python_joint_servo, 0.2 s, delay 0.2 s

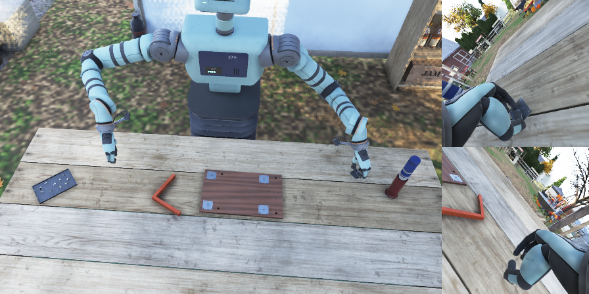R joints 6 78 -2 120 80 -68 45, 451 -381 880, 0 0 -100, 99 16 0, 4, tips 15 27 90, 15 52 92, 6 37 62. L joints -5 44 26 110 59 -88 50, 392 545 808, 0 1 -100, -86 -51 0, 0, tips 15 -31 90, 16 -47 91, 6 -36 59. Torso joints 211. Base. Camera 1201 86 1905, -63 -6 -77, -9 100 0
right.servo_j([0.112, 1.356, -0.030, 2.087, 1.392, -1.181, 0.779])
right.gripper.move(0.004)
right.move_thumb(0.015, 0.027, 0.090)
right.move_index(0.015, 0.052, 0.092)
right.move_middle(0.006, 0.037, 0.062)
left.servo_j([-0.085, 0.760, 0.459, 1.911, 1.026, -1.542, 0.880])
left.gripper.move(0.000)
left.move_thumb(0.015, -0.031, 0.090)
left.move_index(0.016, -0.047, 0.091)
left.move_middle(0.006, -0.036, 0.059)
torso.move(0.211)
base.move(0.000, 0.000, 0.000)

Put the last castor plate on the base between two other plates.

right.servo_j([0.108, 1.361, -0.024, 2.090, 1.397, -1.180, 0.781])
left.servo_j([0.062, 0.694, 0.264, 2.014, 0.947, -1.695, 1.044])
left.move_thumb(0.014, -0.032, 0.089)
left.move_index(0.015, -0.046, 0.091)
torso.move(0.210)
